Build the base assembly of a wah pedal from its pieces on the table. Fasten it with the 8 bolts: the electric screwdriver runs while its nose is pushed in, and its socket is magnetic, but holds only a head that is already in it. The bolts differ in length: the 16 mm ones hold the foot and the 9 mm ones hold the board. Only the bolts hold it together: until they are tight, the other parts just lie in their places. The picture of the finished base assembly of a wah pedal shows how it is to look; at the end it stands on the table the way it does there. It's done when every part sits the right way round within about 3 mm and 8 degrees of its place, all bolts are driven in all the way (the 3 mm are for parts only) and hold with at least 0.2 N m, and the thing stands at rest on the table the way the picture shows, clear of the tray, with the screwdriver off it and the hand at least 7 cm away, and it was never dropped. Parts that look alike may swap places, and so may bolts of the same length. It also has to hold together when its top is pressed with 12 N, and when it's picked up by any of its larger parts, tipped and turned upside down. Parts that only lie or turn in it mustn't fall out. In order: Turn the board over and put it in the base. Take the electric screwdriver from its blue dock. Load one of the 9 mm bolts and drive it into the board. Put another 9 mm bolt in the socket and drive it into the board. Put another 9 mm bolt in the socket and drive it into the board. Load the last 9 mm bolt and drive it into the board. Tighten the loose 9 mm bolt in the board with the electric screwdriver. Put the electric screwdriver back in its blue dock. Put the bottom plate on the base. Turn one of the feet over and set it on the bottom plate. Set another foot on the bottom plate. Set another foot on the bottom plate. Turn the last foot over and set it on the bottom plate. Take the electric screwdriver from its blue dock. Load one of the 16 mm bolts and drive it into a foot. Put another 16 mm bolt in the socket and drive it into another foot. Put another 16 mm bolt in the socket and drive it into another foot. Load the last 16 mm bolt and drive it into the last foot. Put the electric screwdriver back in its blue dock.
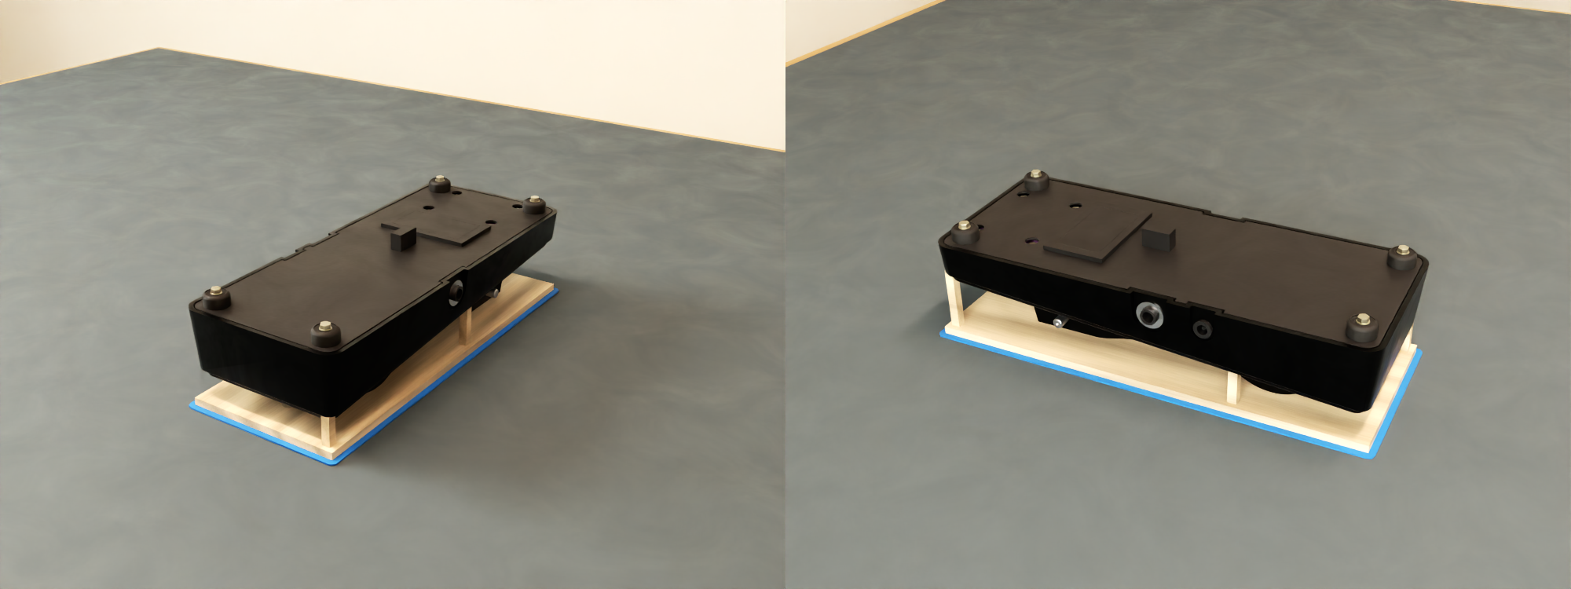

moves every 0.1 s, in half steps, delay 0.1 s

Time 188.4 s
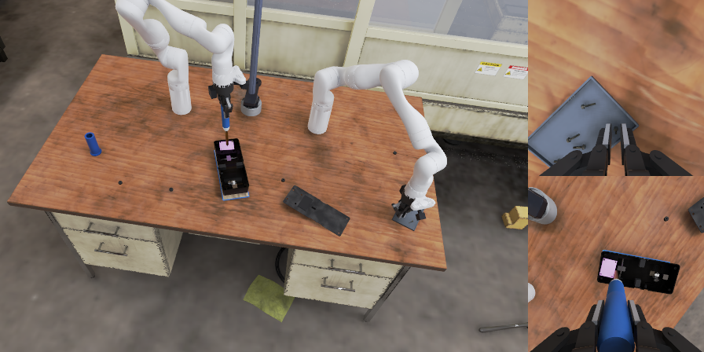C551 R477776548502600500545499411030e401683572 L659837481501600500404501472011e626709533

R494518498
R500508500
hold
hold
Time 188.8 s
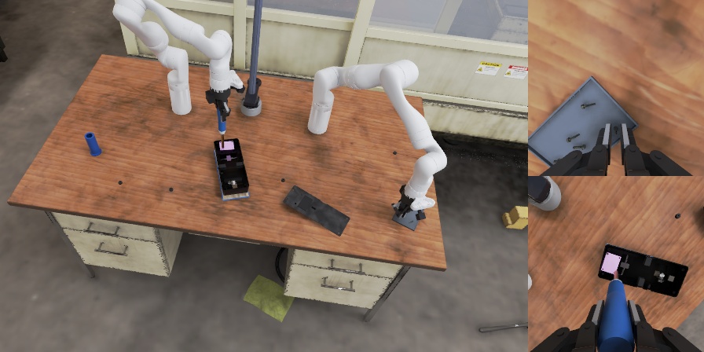C551 R476780548501600501548500412030e401684570 L659836481501600500404501472011e626709533

hold
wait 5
R500498500500498500500
hold
hold
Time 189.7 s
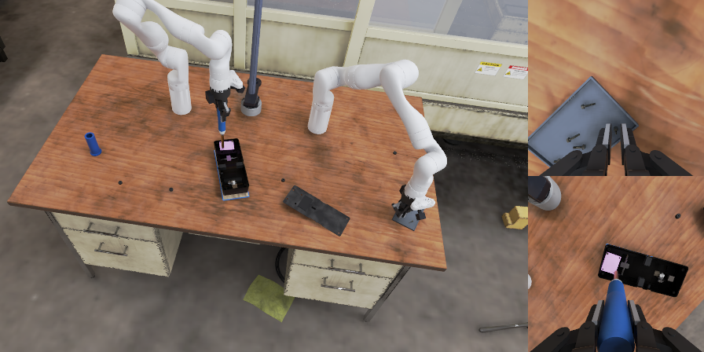C551 R476779548501600501548500412030e401684570 L659836481501600500404501472011e626709533

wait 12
R494500502
R488502503
R488504503
R494504502
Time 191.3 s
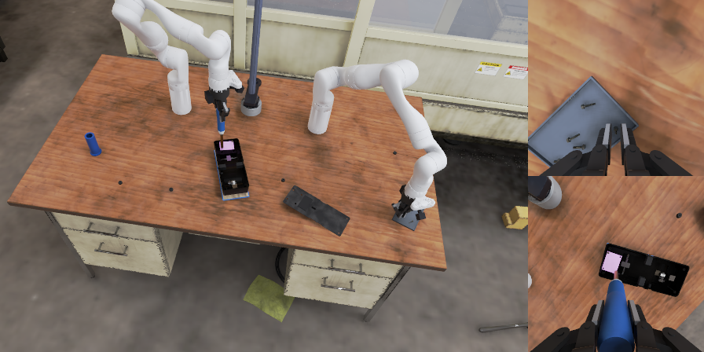C551 R474780548501600501548500412030e399684571 L659836481501600500404501472011e626709533

R498504502
R498504502
R500502500500500502500
R502502498
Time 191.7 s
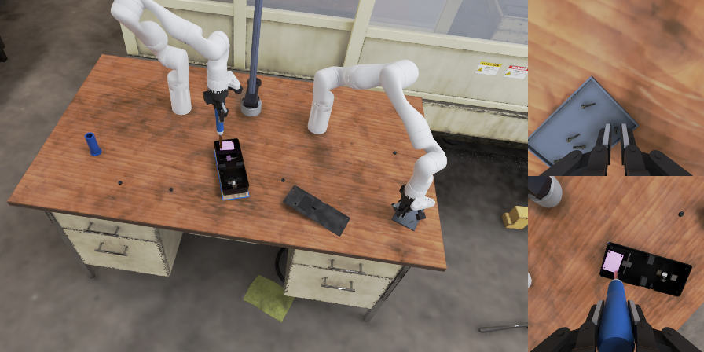C551 R474781548501600501548500412030e399684571 L659836481501600500404501472011e626709533

R504502500
R502504502
R500502500
hold
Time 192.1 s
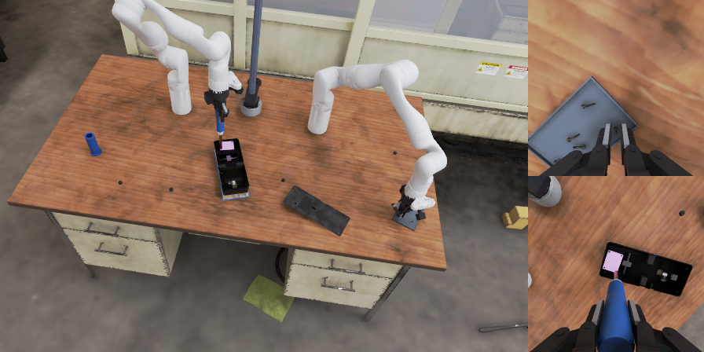C551 R474781548500600500548501412030e400684571 L659836481501600500404501472011e626709533

R500502498
R504500496
R502500496
R500500498500500498500
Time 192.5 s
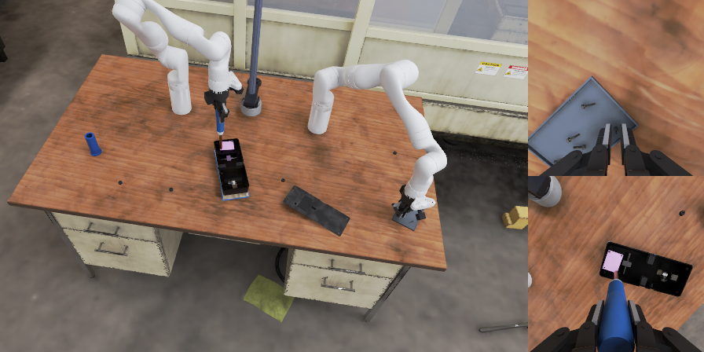C551 R474781548500600501548501412030e401685570 L659836481501600500404501472011e626709533

hold
R502496500
R504498500
R506500502
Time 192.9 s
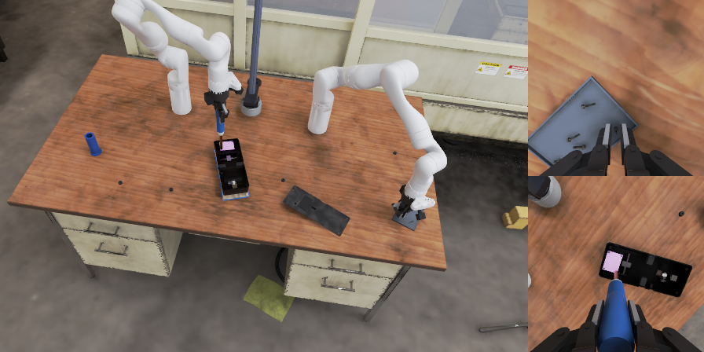C551 R474781548500600501548501412030e400685570 L659836481501600500404501472011e626709533

R502500502
R498500498
R496500496
R498500496
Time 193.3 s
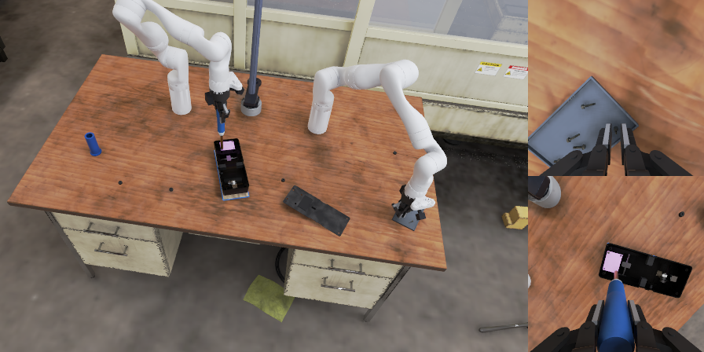C551 R475782548500600501548501412030e401685570 L659836481501600500404501472011e626709533

R500500498
R500500502
R500500504
R498500506
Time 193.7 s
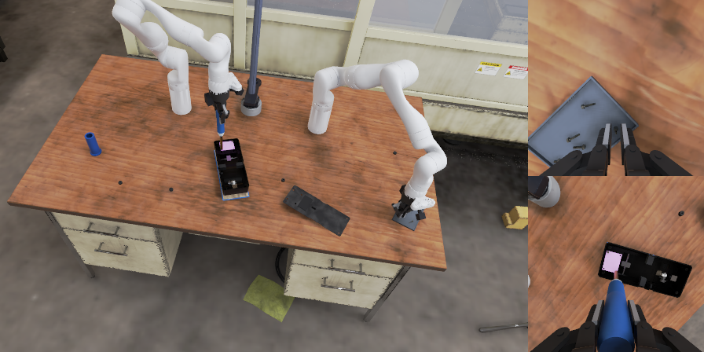C551 R475782547500600501548501412030e400685570 L659836481501600500404501472011e626709533

R500500502
R502500500
hold
hold
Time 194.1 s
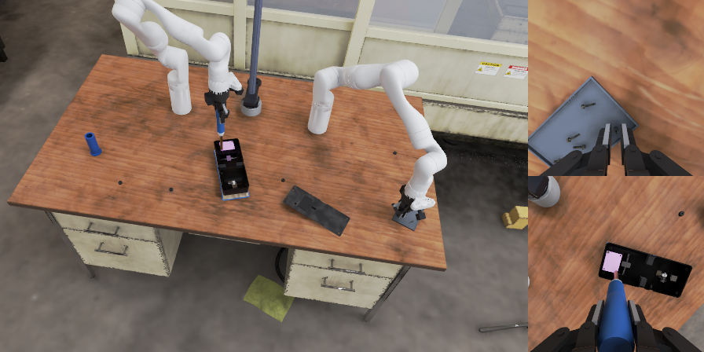C551 R475782548500600501548500412030e401685570 L659836481501600500404501472011e626709533

R500498500
hold
Re559440596
hold
hold
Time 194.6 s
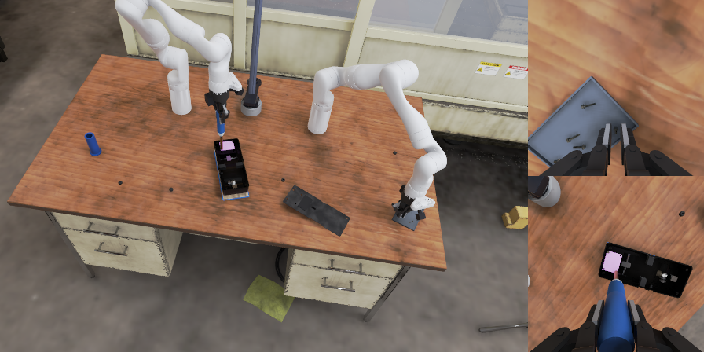C551 R475782548500600501548501413030e406678580 L659836481501600500404501472011e626709533

hold
hold
hold
hold
hold
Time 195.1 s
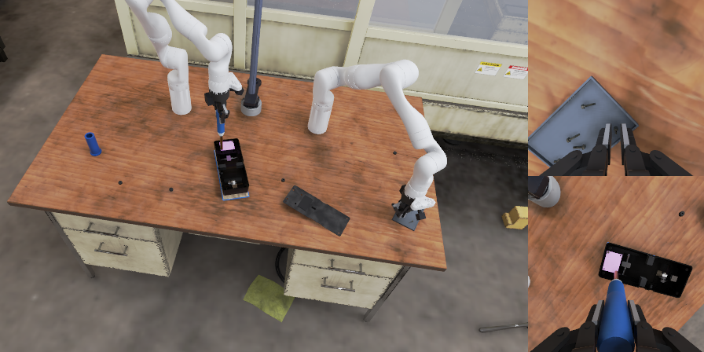C551 R475782548500600501548501412030e408677582 L659836481501600500404501472011e626709533

hold
hold
hold
hold
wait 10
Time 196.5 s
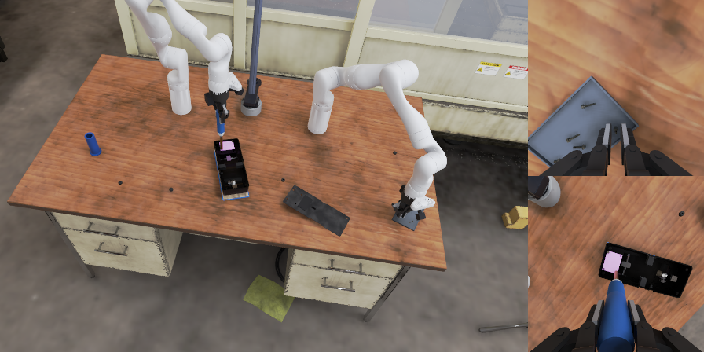C551 R475782548500600501548501412030e408677582 L659836481501600500404501472011e626709533

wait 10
R500500500
R500504500
R500508500
R500510500
hold
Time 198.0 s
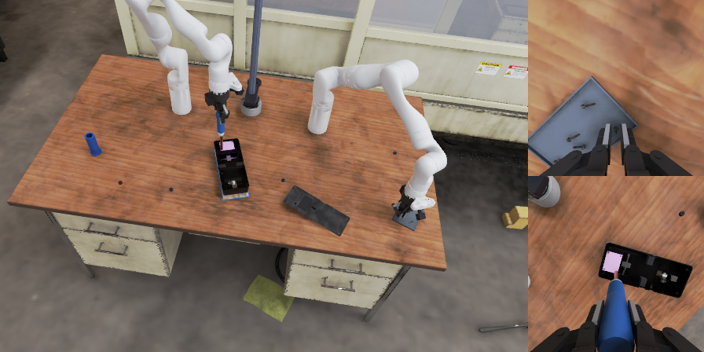C551 R475782548500600501548501412030e408677582 L659836481501600500404501472011e626709533

hold
hold
R498508500
hold
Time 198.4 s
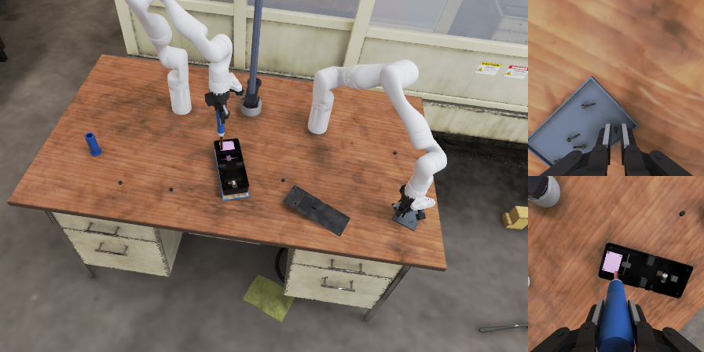C551 R475783548500600501548501412030e408677582 L659836481501600500404501472011e626709533

hold
hold
hold
hold
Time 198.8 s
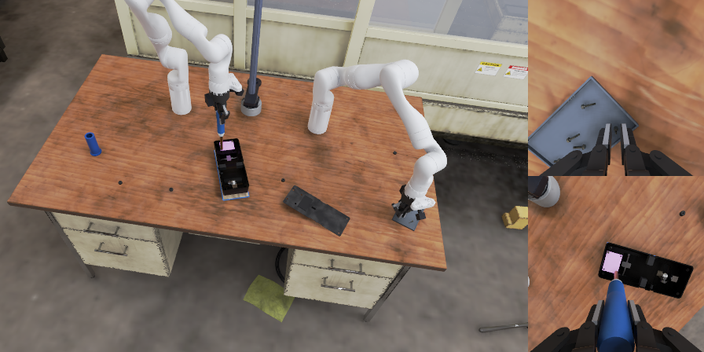C551 R475783548500600501548501412030e408677582 L659836481501600500404501472011e626709533

R500508500
hold
hold
R498508500
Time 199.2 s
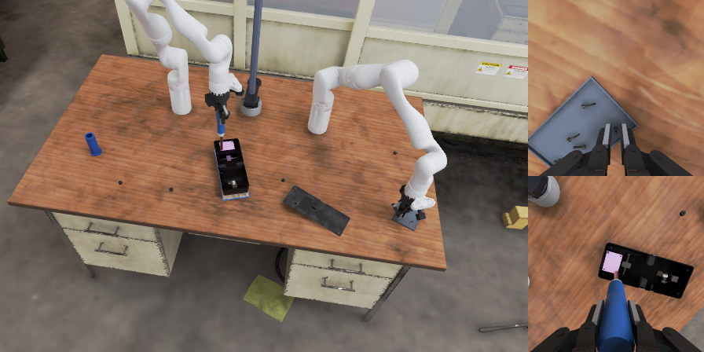C551 R475783548500600501548501412030e408677581 L659836481501600500404501472011e626709533

hold
hold
hold
hold
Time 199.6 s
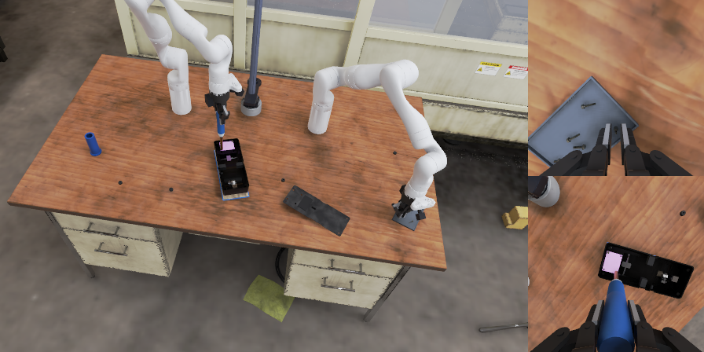C551 R475783548500600501548501412030e408677581 L659836481501600500404501472011e626709533

hold
R498508502
hold
hold
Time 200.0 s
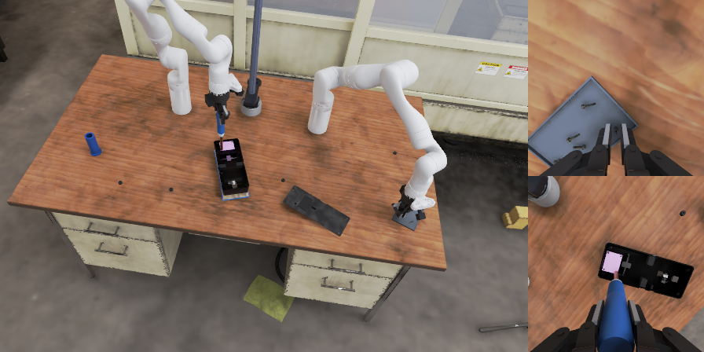C551 R475783548500600501548501412030e408677581 L659836481501600500404501472011e626709533

hold
R500508500
hold
hold
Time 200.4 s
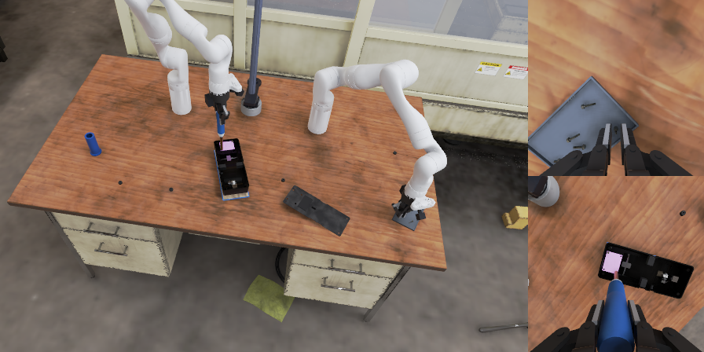C551 R475783548500600501548501412030e408678581 L659836481501600500404501472011e626709533

R498508500
hold
hold
hold
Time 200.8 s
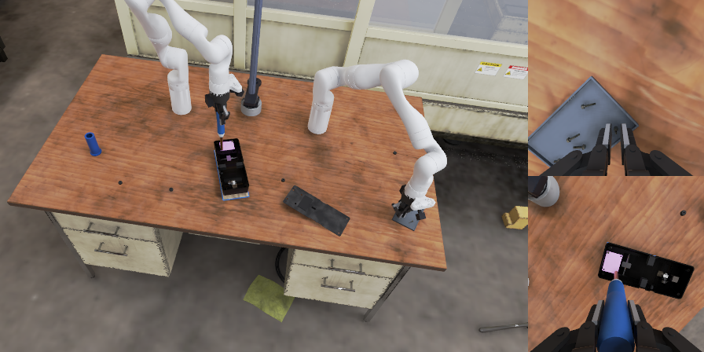C551 R475784548500600501548501412030e408678581 L659836481501600500404501472011e626709533

hold
R498508502
hold
hold
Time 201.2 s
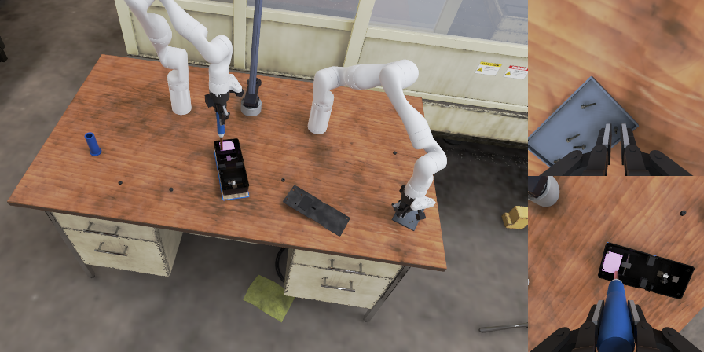C551 R475784548500600501549501413030e408677581 L659836481501600500404501472011e626709533

R498508500
hold
hold
hold
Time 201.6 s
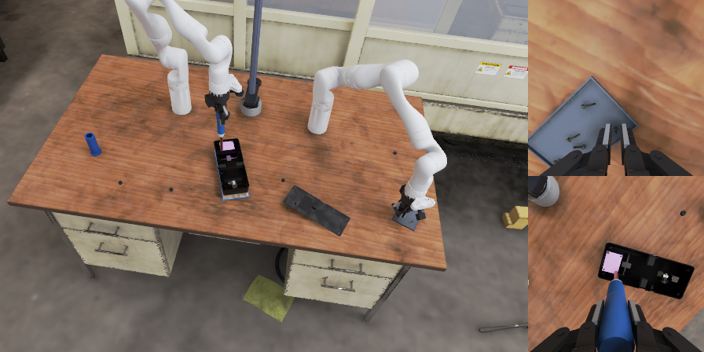C551 R475784548500600501548501412030e408678581 L659836481501600500404501472011e626709533

hold
hold
hold
hold
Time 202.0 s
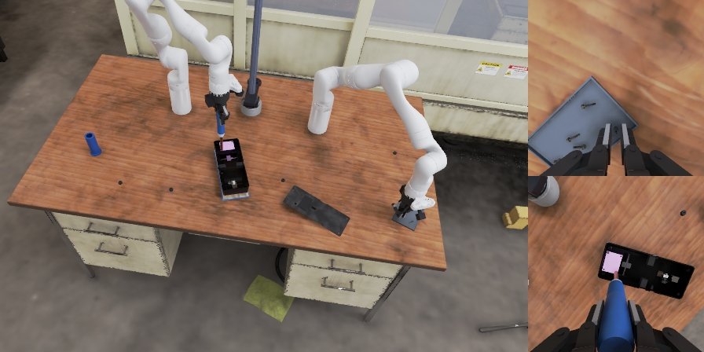C551 R475784548500600501548501412030e408678581 L659836481501600500404501472011e626709533

Re552470562
hold
hold
hold
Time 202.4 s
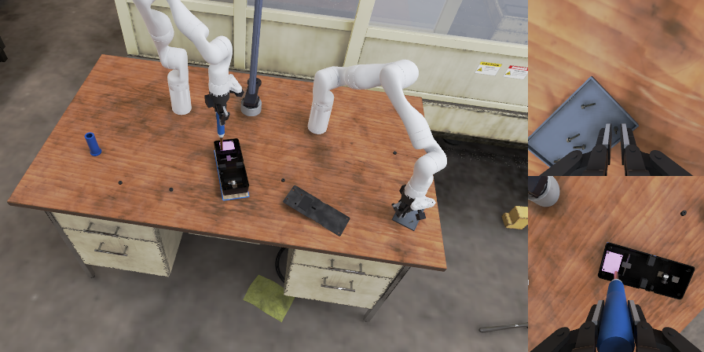C551 R475784547500600502548501412030e414674589 L659836481501600500404501472011e626709533

hold
hold
hold
hold
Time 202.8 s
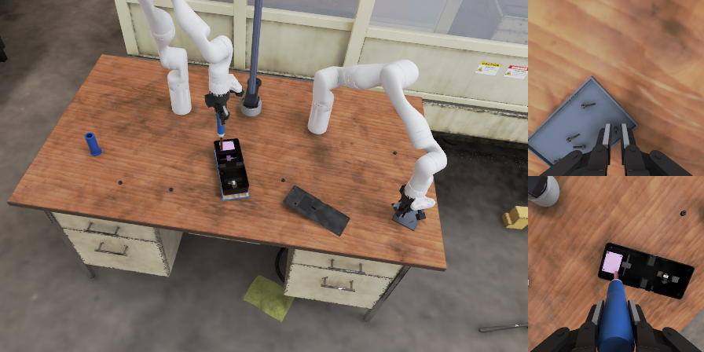C551 R475784548500600501548501412030e414674589 L659836481501600500404501472011e626709533

hold
hold
hold
hold
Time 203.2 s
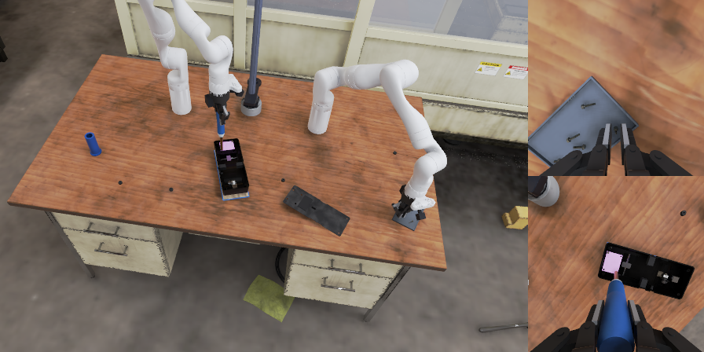C551 R475784548500600501548501412030e414674589 L659836481501600500404501472011e626709533

hold
hold
hold
hold
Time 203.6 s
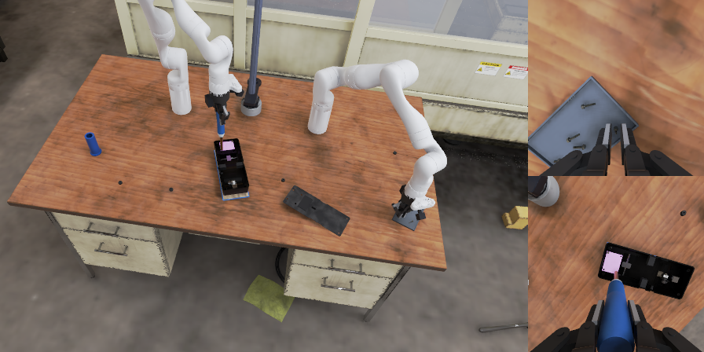C551 R475784548500600501548501412030e414674589 L659836481501600500404501472011e626709533

hold
hold
hold
hold
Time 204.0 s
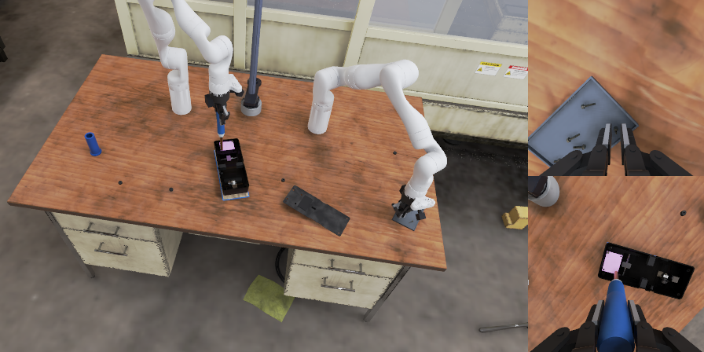C551 R475784548500600501548501412030e414674589 L659836481501600500404501472011e626709533

hold
hold
hold
hold
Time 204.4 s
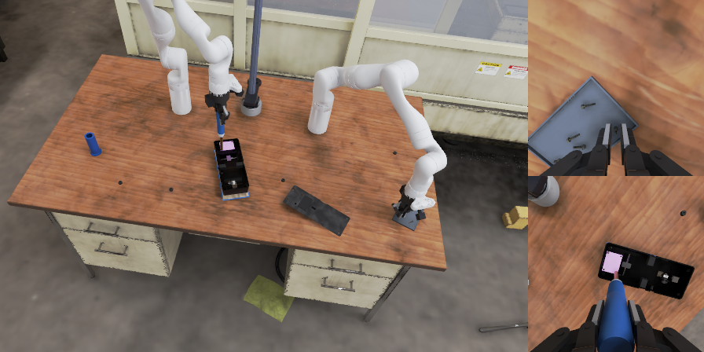C551 R475784548500600501548501412030e414674589 L659836481501600500404501472011e626709533

hold
hold
hold
hold
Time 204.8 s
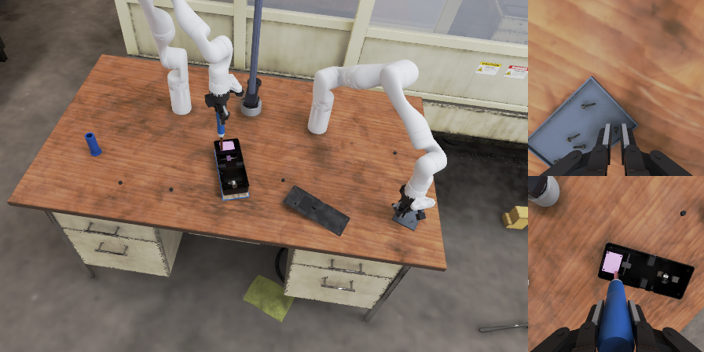C551 R475784548500600501548501412030e414674589 L659836481501600500404501472011e626709533

hold
hold
hold
hold
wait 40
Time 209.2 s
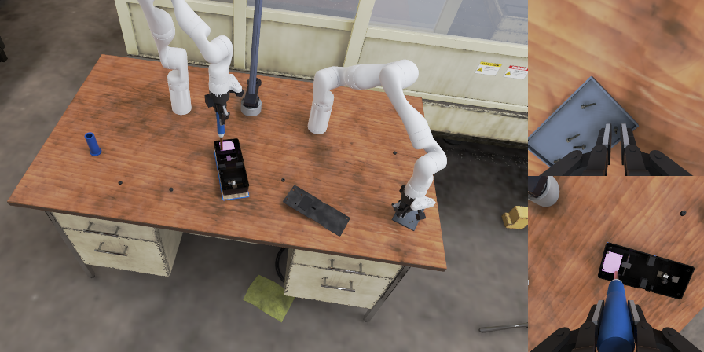C551 R475784548500600501548501412030e414674589 L659836481501600500404501472011e626709533

hold
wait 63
R498504500 L502500502500504500500
R498494502 L507498509500514500500
R496482502 L517494519500526500503
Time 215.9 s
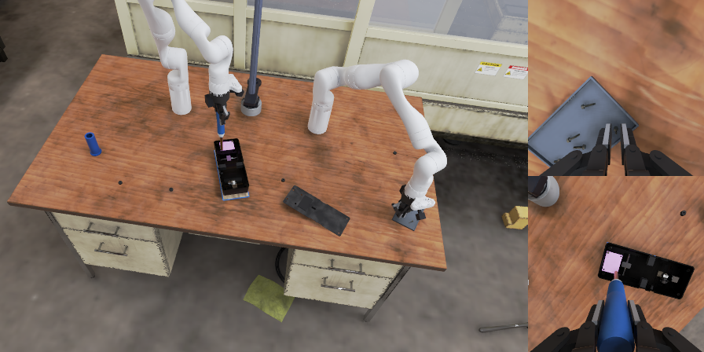C551 R475783548500600501548501412030e414674590 L659837481501600500403501474011e627708534

R498472502 L526490530500542500503e549490542
R500464500 L529486536500554500494e572492561
R500470500 L533486542500560500500e581496572
R500482500 L535486543500564502500e581502576
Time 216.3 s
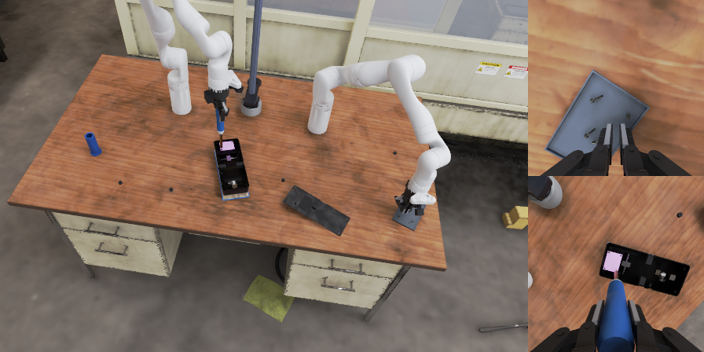C551 R474778548500600501548501412030e414673593 L664834487501600500400501506006e639706545

R502490500 L539486545500564502500e581508578
L537488545500562500494e573512573
L533490540500558500500
L530496534500550500500
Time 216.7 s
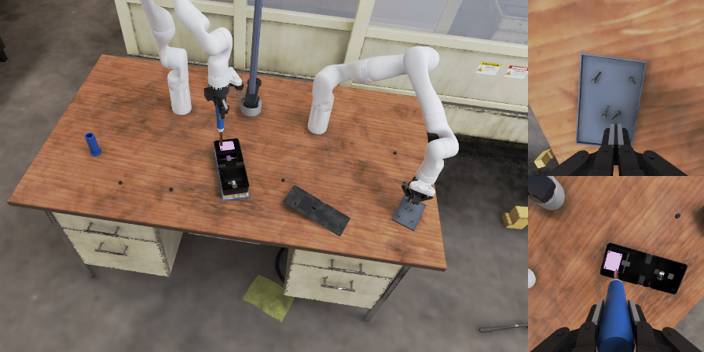C551 R474776548500600501548501412030e414672593 L671832496501600500411501546000e651708557

L522508528500538502500
L515518519500528502500
L507524511502516500500
L504522504
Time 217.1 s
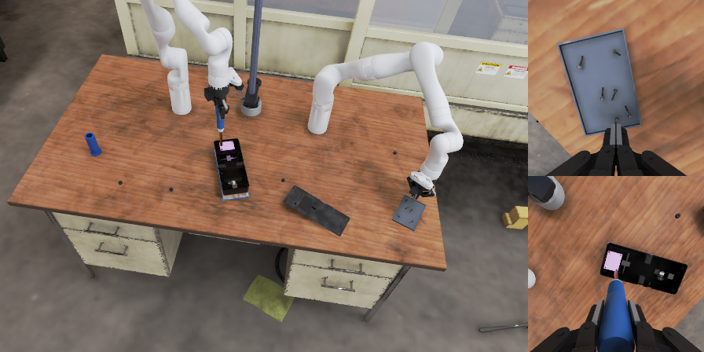C551 R474776548500600501548501412030e414672593 L676833502500600499429500570000e657709564

hold
hold
hold
hold
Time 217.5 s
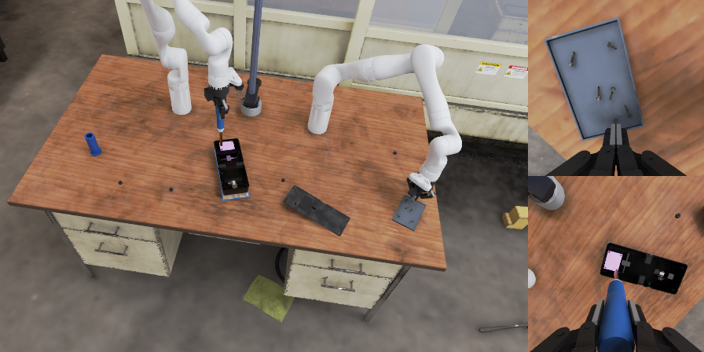C551 R474776548500600501548501412030e414672593 L677836502500600500430500572000e657711563

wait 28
L500502500
L500508500
L500512502
L500514502
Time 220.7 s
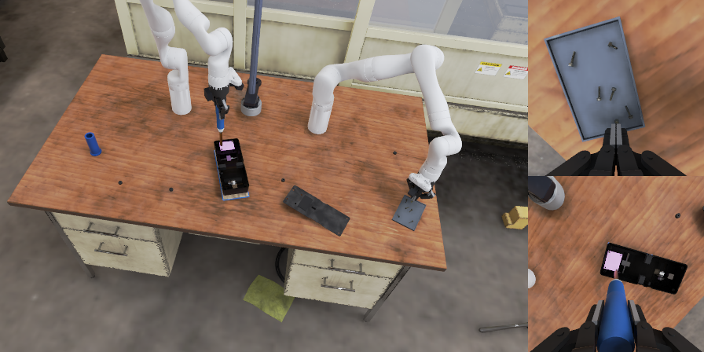C551 R474776548500600501548501412030e414672593 L677837502500600500430500572000e658711563

L500510500498500502500
hold
L500502502
hold
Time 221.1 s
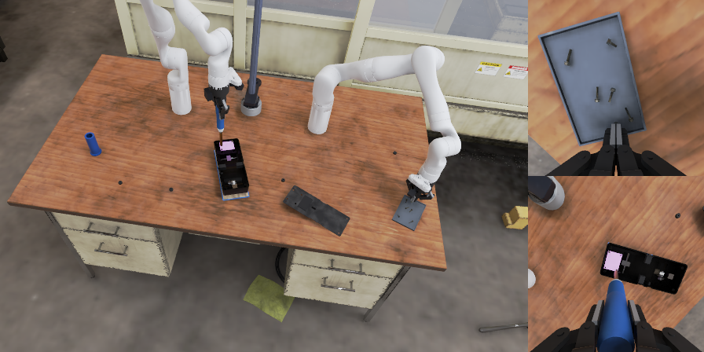C551 R474776548500600501548501412030e414672593 L677838502499600499430500572000e659712563

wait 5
L500502500
hold
hold
L498502498
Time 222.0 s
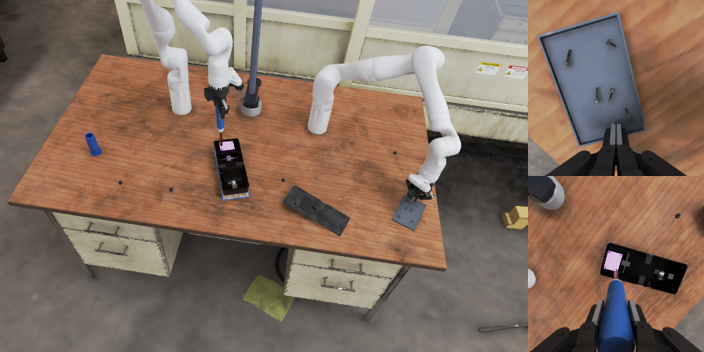C551 R474776548500600501548501412030e414672593 L677839502499600499430500572000e659712563

L494502494
L493504491
L492504493
L494504496
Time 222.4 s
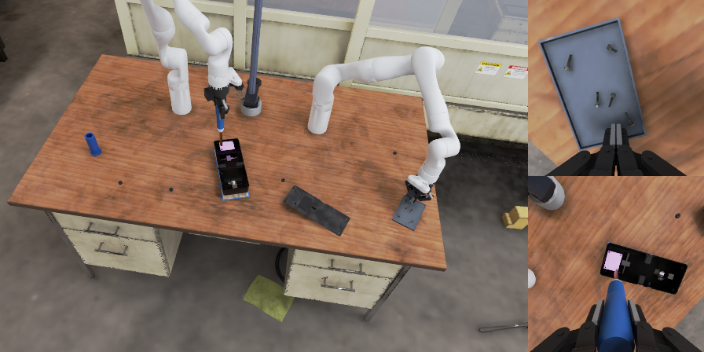C551 R474776548500600501548501412030e414672593 L676839501500600499430500572000e658713562

L492502493
L490502493
L490502493
L492502493
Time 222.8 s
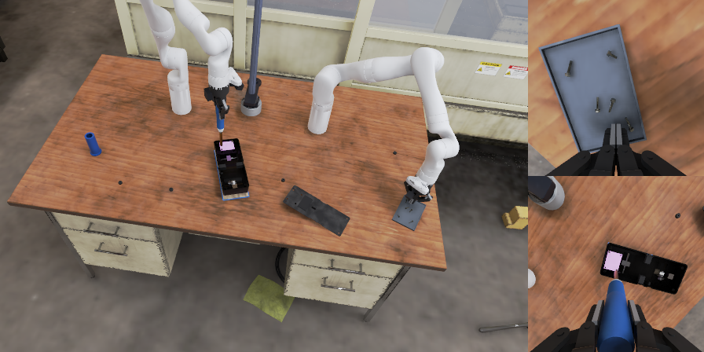C551 R474776548500600501548501412030e414672593 L674839500500600499430500572000e658713561

L492502493
L492502493
L492502493
hold
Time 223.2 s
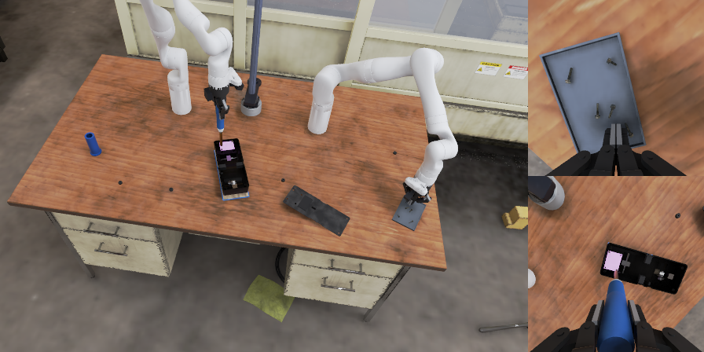C551 R474776548500600501548501412030e414672593 L673839498499600499430500572000e657713560

hold
hold
hold
L500502500e474484478
hold
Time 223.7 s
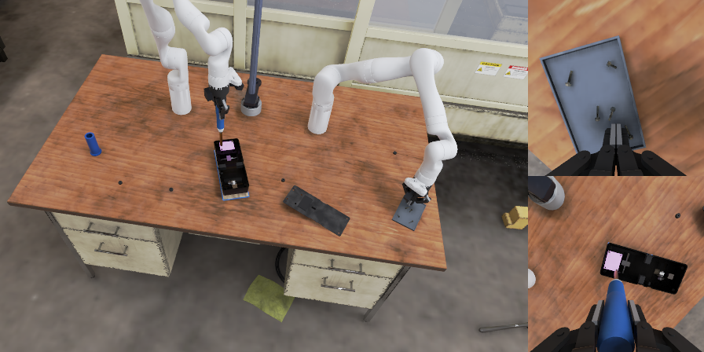C551 R474776548500600501548501412030e414672593 L672839498499600499430500572000e655711558

hold
hold
hold
hold
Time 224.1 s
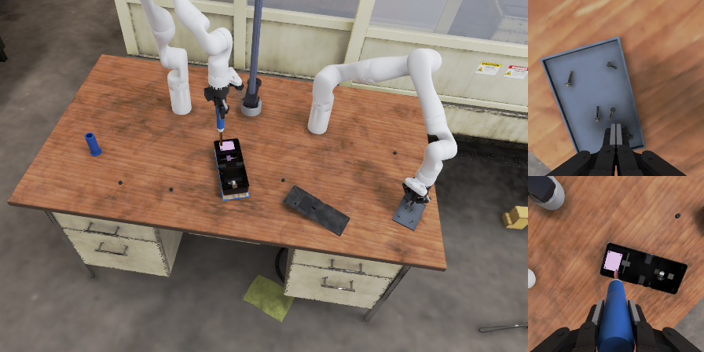C551 R474776548500600501548501412030e414672593 L672839498499600499430500572000e653711557

hold
hold
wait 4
L500502500500500498514
L500500500
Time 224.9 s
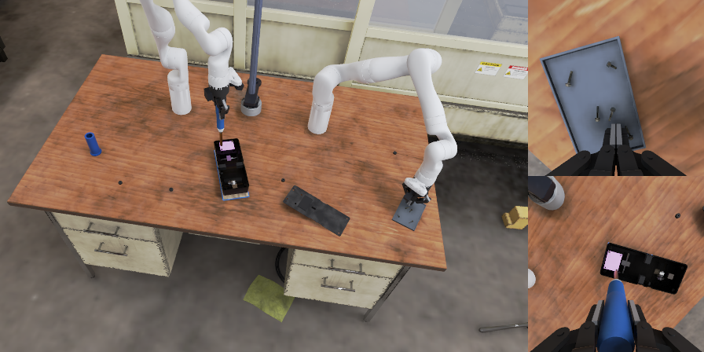C551 R474776548500600501548501412030e414672593 L672839498500600499430500572000e653710557

L500496502
L502488500500500500488
L502480500
L500484498
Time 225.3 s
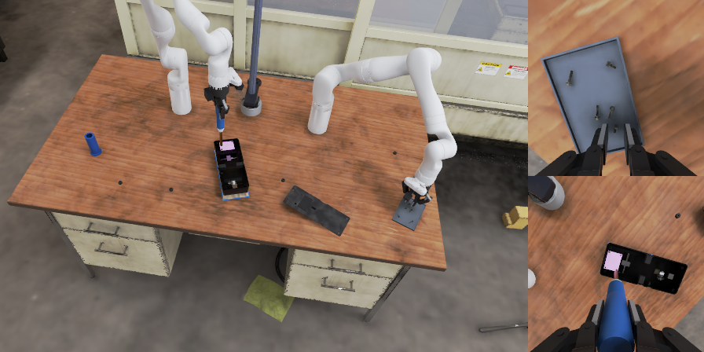C551 R474776548500600501548501412030e414672593 L672837498500600499430501572019e652709557

L500494500
hold
hold
hold
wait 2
